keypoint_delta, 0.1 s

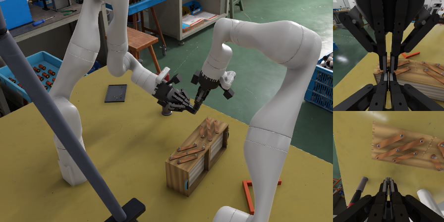R 85 731 1025, -30 95 13, -39 0 -92, 6. L 59 759 1035, 83 44 -35, -38 -1 -92, 2. Camera 945, -2 60 80, 100 4 0

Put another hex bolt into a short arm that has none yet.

R500500500498500495502500504 L500500500491500478509500522
